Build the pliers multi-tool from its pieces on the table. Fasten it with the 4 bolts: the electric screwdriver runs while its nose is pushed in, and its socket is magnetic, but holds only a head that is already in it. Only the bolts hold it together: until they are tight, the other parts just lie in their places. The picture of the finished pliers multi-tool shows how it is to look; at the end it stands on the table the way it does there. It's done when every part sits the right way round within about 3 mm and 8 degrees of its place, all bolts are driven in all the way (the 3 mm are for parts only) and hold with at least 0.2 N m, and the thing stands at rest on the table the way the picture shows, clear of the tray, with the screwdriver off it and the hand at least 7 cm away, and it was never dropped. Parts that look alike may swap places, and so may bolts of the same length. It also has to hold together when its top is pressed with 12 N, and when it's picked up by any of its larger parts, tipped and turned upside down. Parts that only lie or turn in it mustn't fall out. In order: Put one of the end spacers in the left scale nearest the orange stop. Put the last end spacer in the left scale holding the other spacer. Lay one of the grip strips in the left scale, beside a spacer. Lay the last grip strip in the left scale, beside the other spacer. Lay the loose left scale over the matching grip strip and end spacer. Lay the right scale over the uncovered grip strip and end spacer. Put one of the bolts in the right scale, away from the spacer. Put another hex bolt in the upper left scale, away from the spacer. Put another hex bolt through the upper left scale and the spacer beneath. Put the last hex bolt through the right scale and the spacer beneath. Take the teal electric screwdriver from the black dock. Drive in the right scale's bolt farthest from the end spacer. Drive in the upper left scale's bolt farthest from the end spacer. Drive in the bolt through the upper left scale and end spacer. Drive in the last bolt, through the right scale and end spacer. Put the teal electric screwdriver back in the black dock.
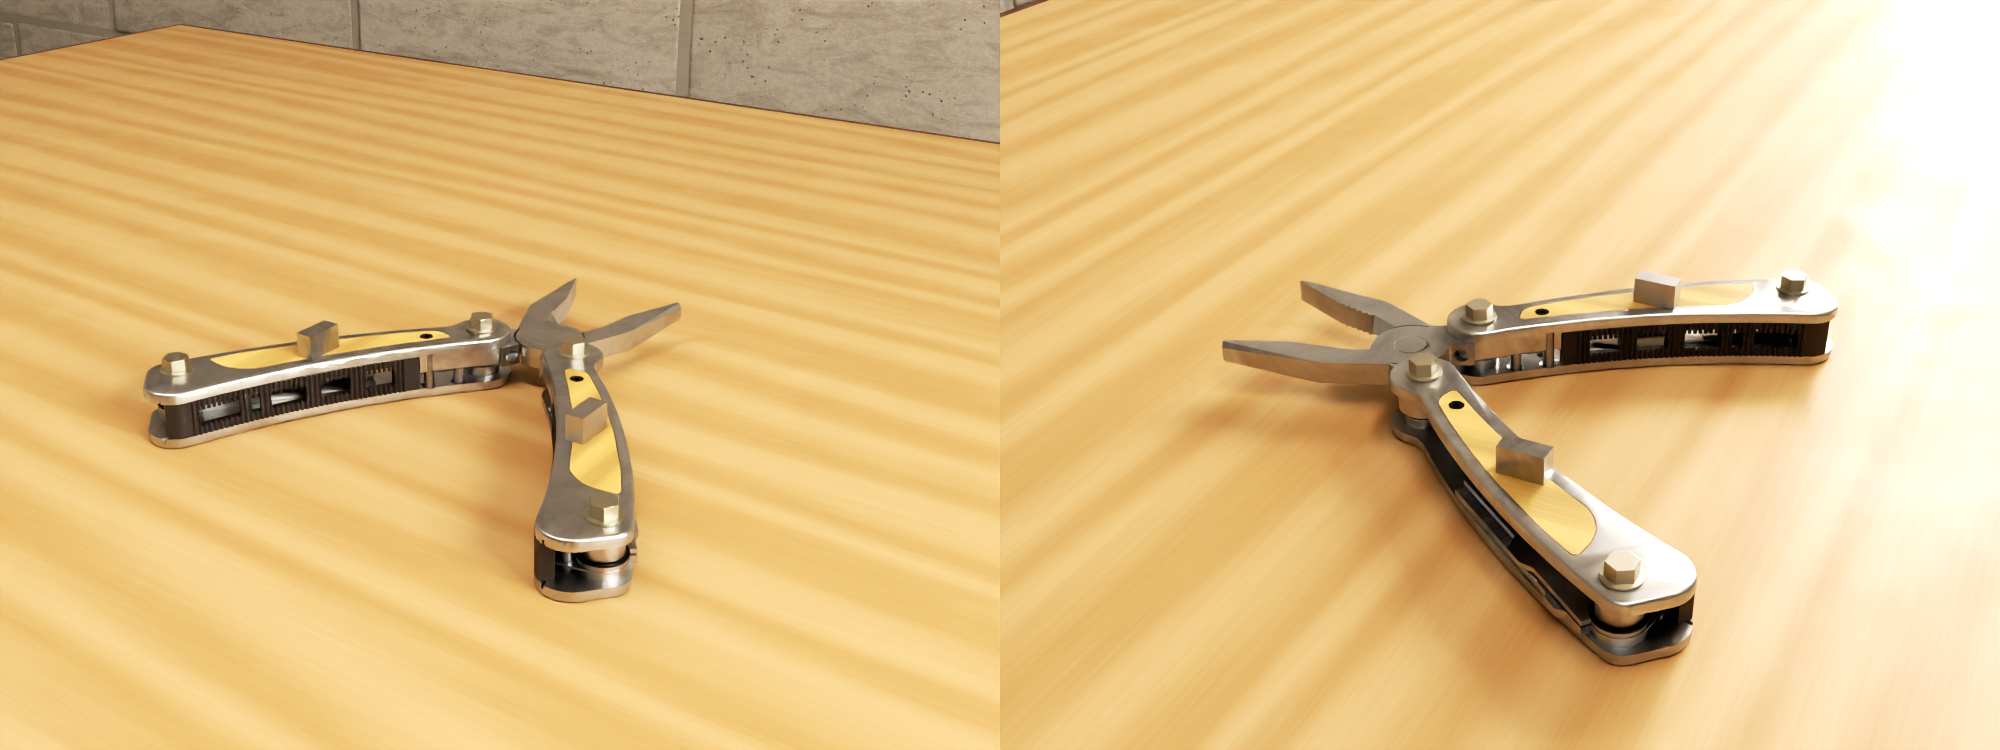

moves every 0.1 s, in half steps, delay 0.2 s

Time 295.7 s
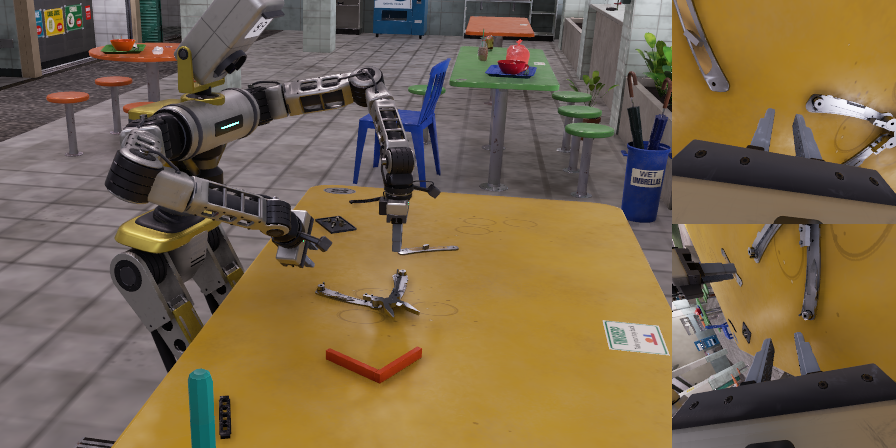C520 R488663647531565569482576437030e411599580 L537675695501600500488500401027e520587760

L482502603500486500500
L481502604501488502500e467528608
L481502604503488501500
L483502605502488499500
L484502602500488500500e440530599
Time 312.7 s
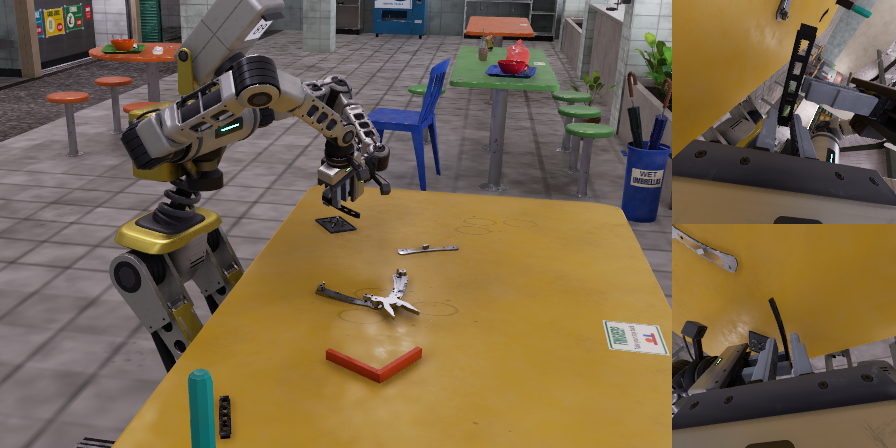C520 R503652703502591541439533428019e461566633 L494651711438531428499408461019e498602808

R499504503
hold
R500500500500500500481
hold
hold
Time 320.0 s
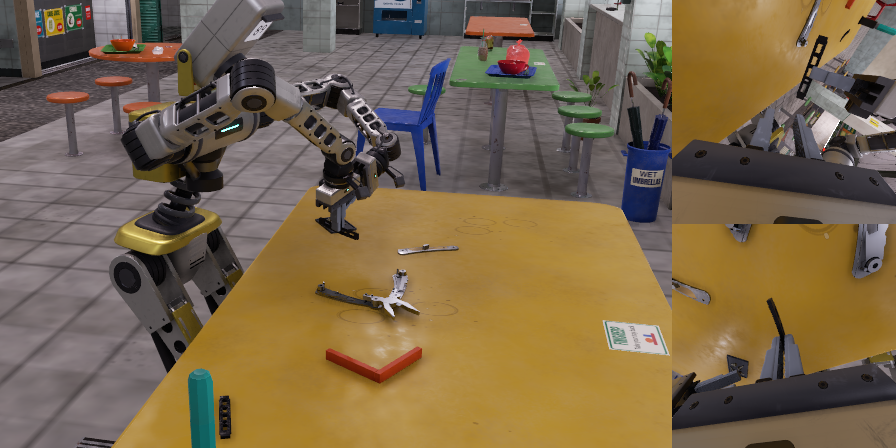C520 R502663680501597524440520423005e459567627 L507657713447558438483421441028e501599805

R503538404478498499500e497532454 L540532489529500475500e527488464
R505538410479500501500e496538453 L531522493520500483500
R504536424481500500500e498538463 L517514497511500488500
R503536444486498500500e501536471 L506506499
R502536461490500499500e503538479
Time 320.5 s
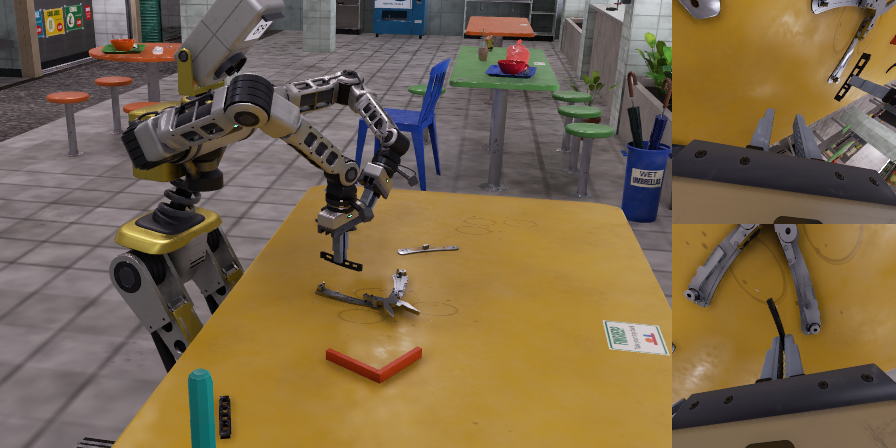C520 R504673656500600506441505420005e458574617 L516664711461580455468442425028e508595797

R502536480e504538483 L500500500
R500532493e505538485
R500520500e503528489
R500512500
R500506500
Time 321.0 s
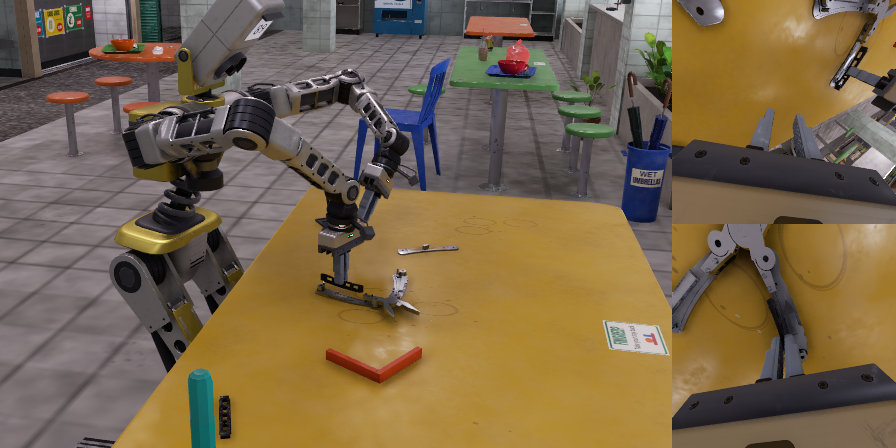C520 R504681651500600501441501419005e459584613 L517664711462581455468443425028e508595797

hold
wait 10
L500500500502500499500
hold
hold
hold
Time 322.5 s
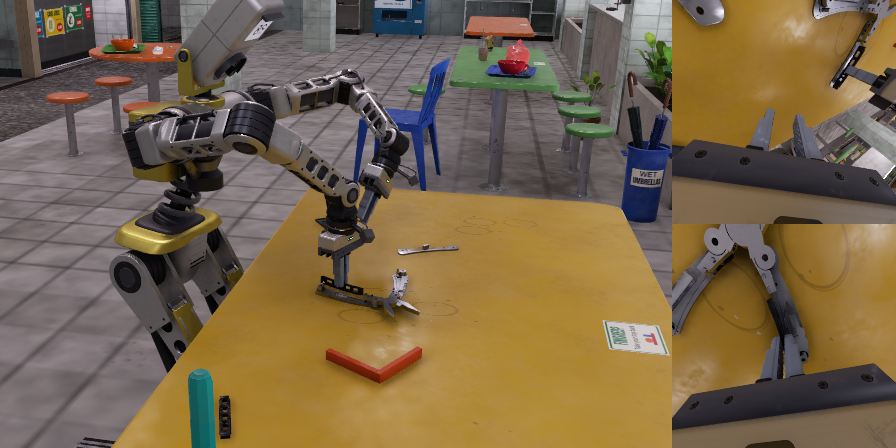C520 R504682651501600501441501420005e459584613 L516664711462581456468443424028e508595796

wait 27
Re500508496
R500502500
R501506497e498516489
R502508496
R504510495e498520489
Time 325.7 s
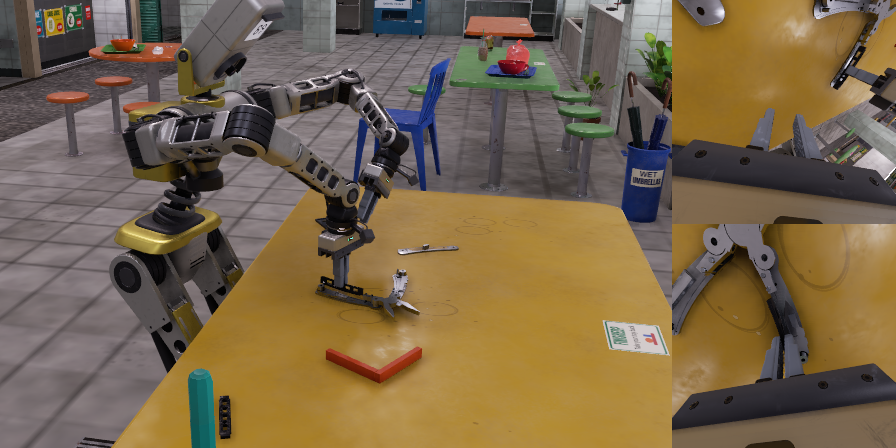C520 R504683651501600501441501419005e459586611 L516664711462581456468443424028e508595796

R502508496
R501506497
R501506497
R501506497
R500504500
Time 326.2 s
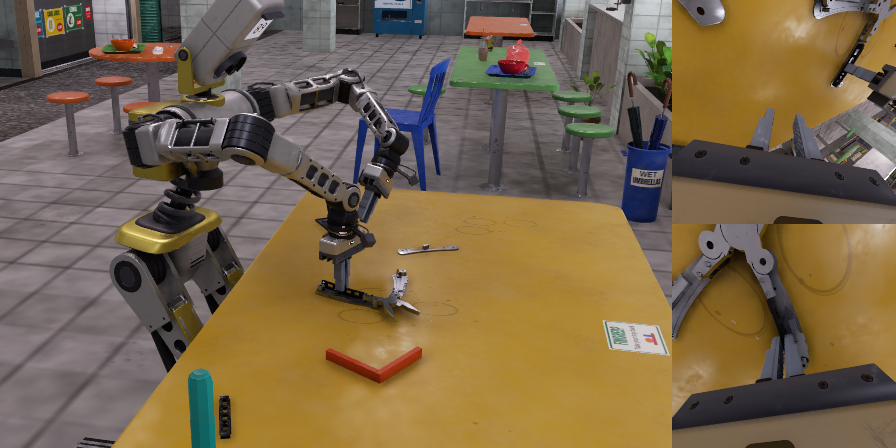C520 R505685650501600501441501420005e459589610 L516665711462581456468444424028e508595796

R500504500
hold
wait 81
R500502500500500500515
R500502500500500500513
hold
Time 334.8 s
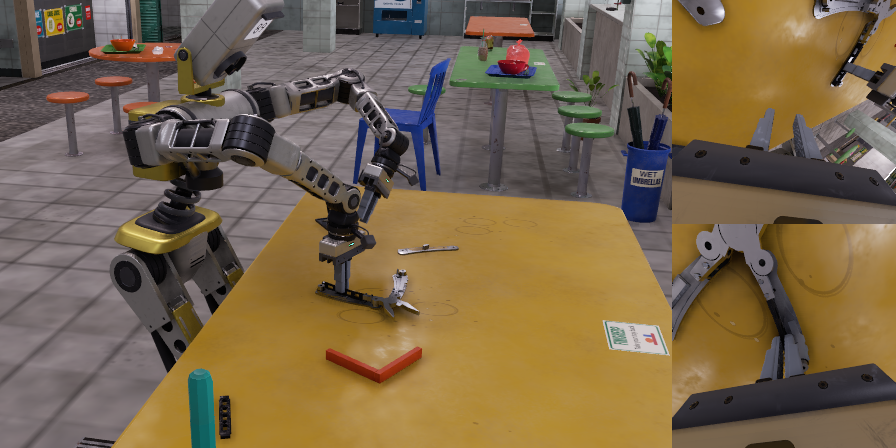C520 R505685649501600501441502420016e459590610 L516664711462581456468444424028e508595796

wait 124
R500498500
R500490500
R498480497
R494466490500502500500
R488460477500506500505
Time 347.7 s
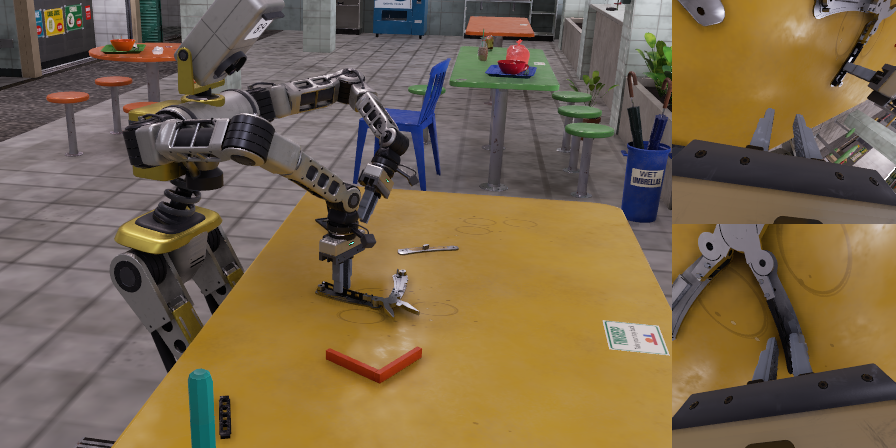C520 R504683649501600501441502420018e458588609 L516664711462581456468444424028e508595796

R478462454500510500500
R470472434501512502500e446488449
R461486416501516502500e432512434 L500500500
R458498406500518500500
R457504404498520501500e421528438
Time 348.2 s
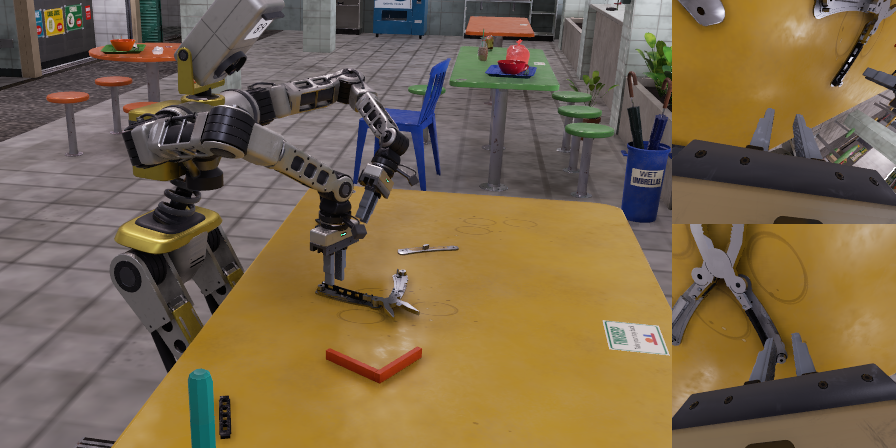C520 R498675635501600502433502426023e446585598 L516664711462581456468443424028e508595796

R457502404498520501505
R455504403499520503500
R455502403501520502500e423518464
R454504404500520500500e420528467
R453504402498518501500e422530473
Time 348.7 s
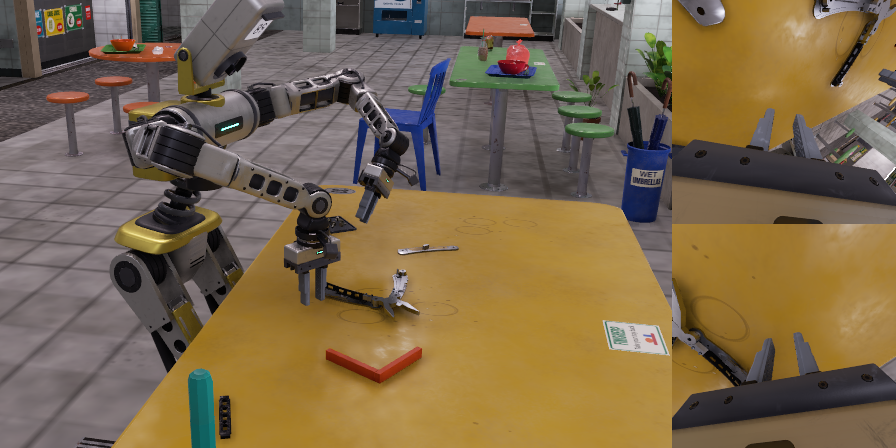C520 R487676610500600502421501439028e425590585 L517664711462581456468443424028e508595796

R455502403498518501500
R457500404498520501500
R457500404498520501505
R457500404500520500503
R457502404500520500500
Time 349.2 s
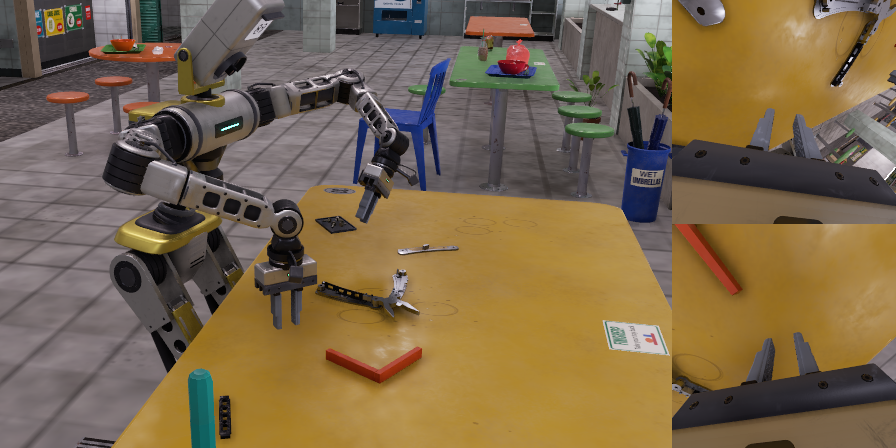C520 R475676584500600501411501454028e407596580 L516664711462581456468443424028e508595796

R455502406499520503500
R457500404499518503500
R458500403498518501504
R455502403500520500500
R456504407500520500500e500502500
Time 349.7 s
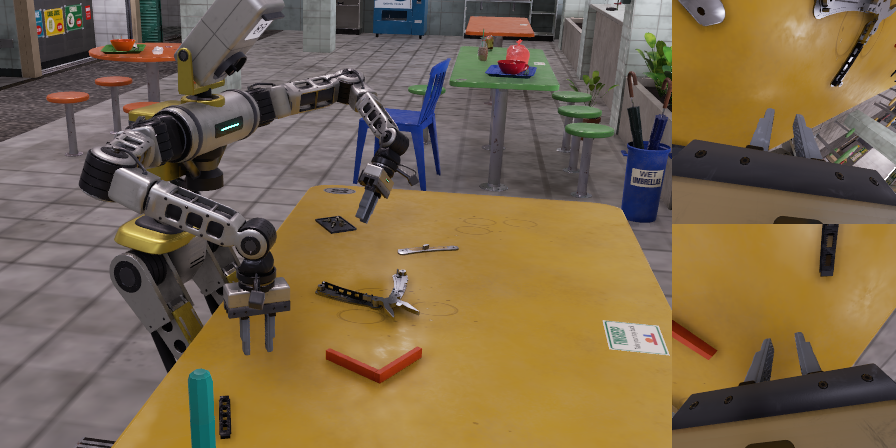C520 R463676558499600501404500471035e399599579 L516664711462581456468443424028e508595796

R461508418498516501500
R471510435498512501500
R481518458498508501500
R490520476498506501500
R495518489
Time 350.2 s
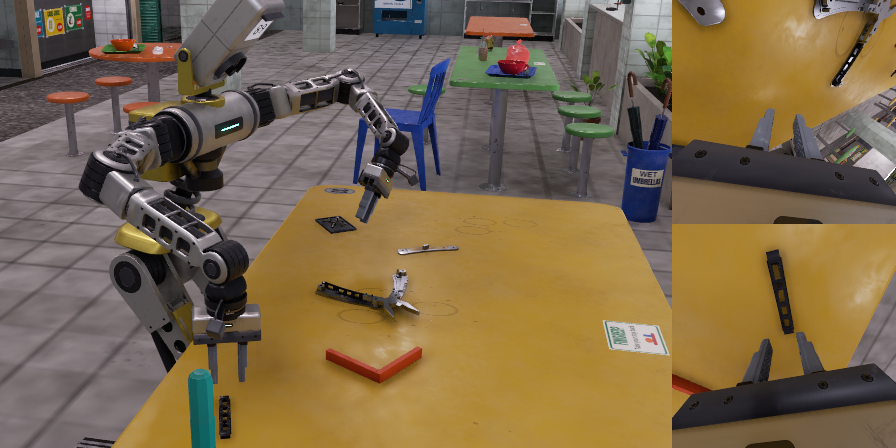C520 R454679539499600501401499484035e400600579 L516664711462581456468444424028e508595796

R500514496
hold
hold
hold
hold
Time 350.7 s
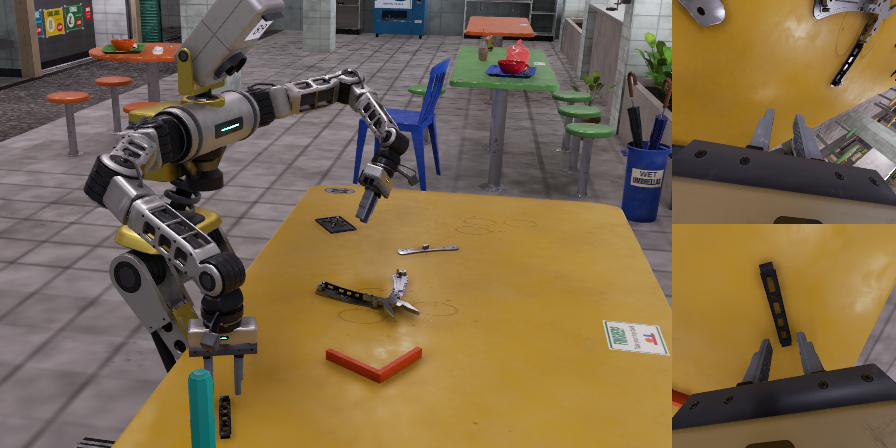C520 R454682537499600501401499485035e402602579 L516664711462581456468444424028e508595796

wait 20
R500504500
R500508500
R500516500
R500526500
R498528501
R498522501
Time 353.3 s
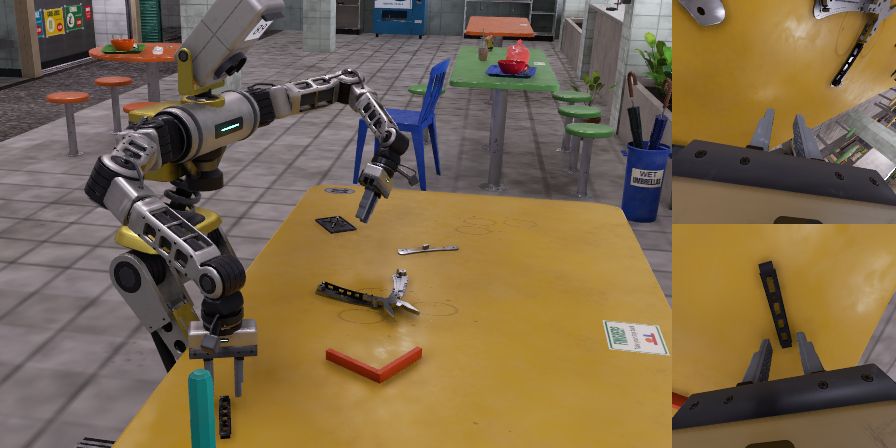C520 R454684537499600501401499485035e403603579 L516664711462581456468444424028e508595796

R499512498
hold
R500500500
hold
R500500500500500500465
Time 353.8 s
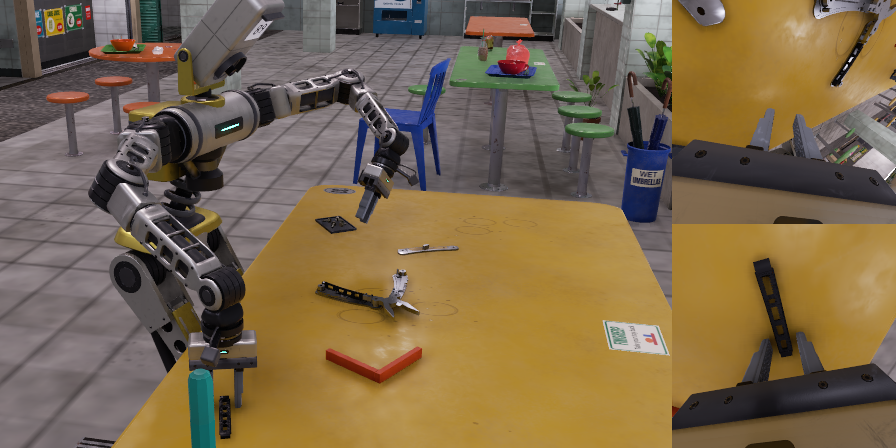C520 R454688537499600501401499485035e404604579 L516664711462581456468444424028e508595796

hold
hold
hold
hold
hold
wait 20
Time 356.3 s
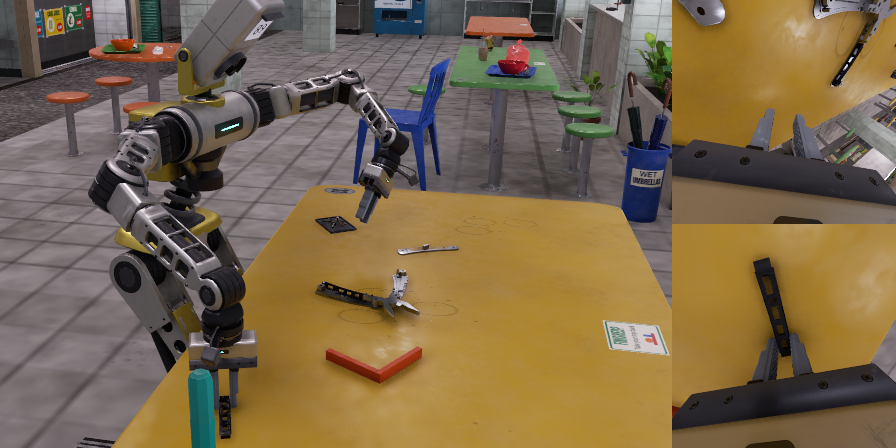C520 R454688537499600501401499485018e404604579 L516664711462581456468444424028e508595796

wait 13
R500496500
R500490500
R500476504503502501500
R501462513506506501500
R505456530511516507500
R509456549519526512500
R514464567527536516500
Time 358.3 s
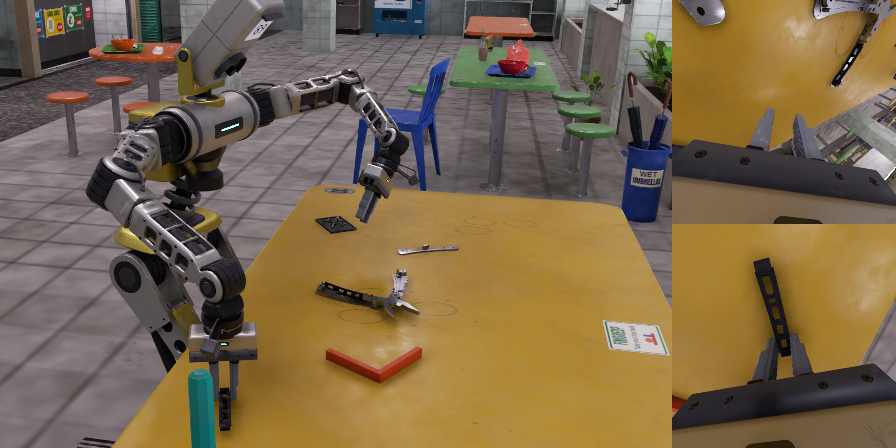C520 R454682539498600504401498489018e402602579 L516664711462581456468444424028e508595796

R516474582533544519500
R519478587536548520500e530494502 L497498495
R520480589537548522500 L491496486
R521480590537550522500 L483490468502504496503
R520482592537550522500 L471484450506506494503
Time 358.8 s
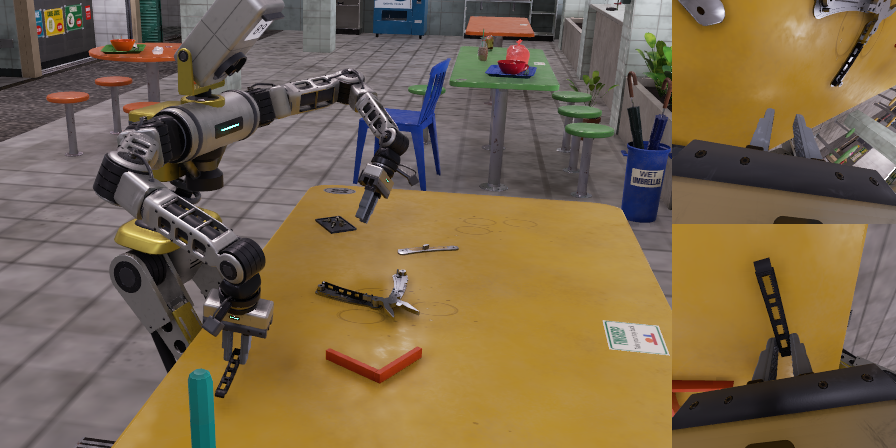C520 R458674559489594533405481523018e408600580 L516664710462581456468444424028e508595796

R522480588537550522500 L459478431508506490494
R524478587537550522500 L451474422510508489500
R524478587537550522500 L448470417510510489500
R524478587536550520500 L447472413510508489500
R525478586536550520500 L447472413510508489497
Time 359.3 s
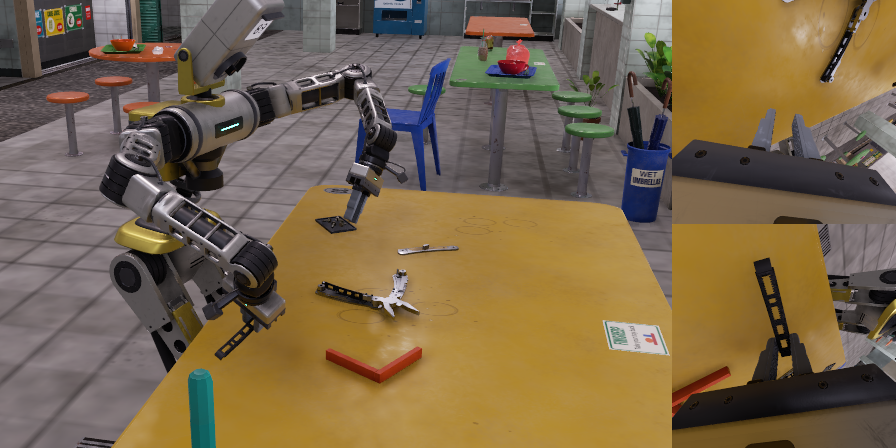C520 R463669582494575566429451550018e407602580 L506659694466587464459451423025e516586779

R527478585536550520500 L448472414510508489500e502450387
R529478583536550520500 L448472414510508489500
R529478581536550520500e465502501 L448472414507508489500
R531478580537550522500 L448470414507510489500e474466391
R531480580536550520500e459504502 L450470413510510489500
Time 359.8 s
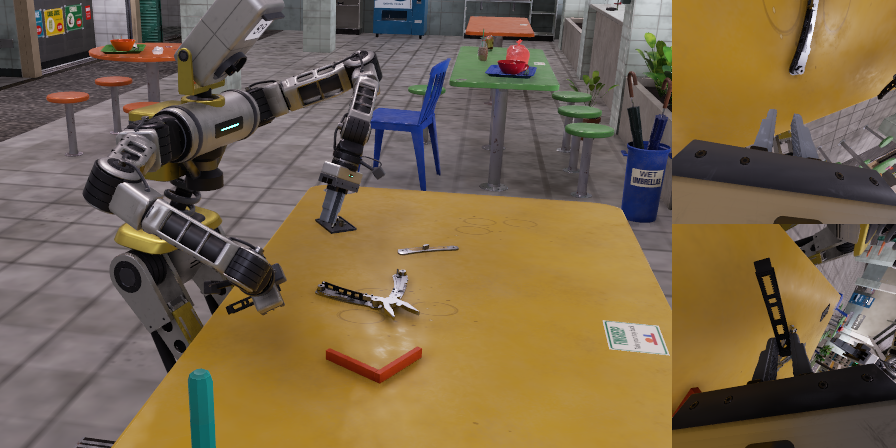C520 R470663605516551584466423554018e398604579 L492652671472593475449463422022e516574749

R528480579536550520500 L450474416511508491497
R529476576536552520500 L452474419508506490500
R529482572533548519500 L459486434506506491500
R527484561530544517500 L470496453503506493500
R520488547523534514500 L482506471502502496500
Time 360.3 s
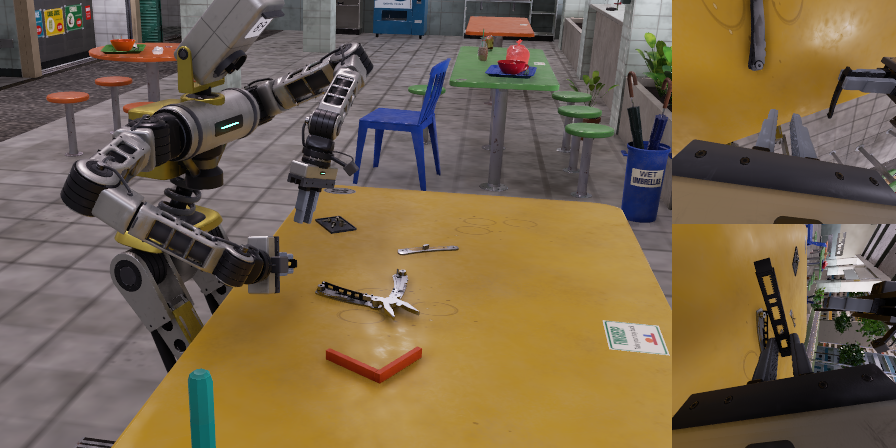C520 R478657627547529583504405531018e389605580 L479645648480597485440476424019e506569722

R513494532515522509500 L490510488
R506498517508512505500 L497508495500500500500
hold
R500500500500502500500
hold
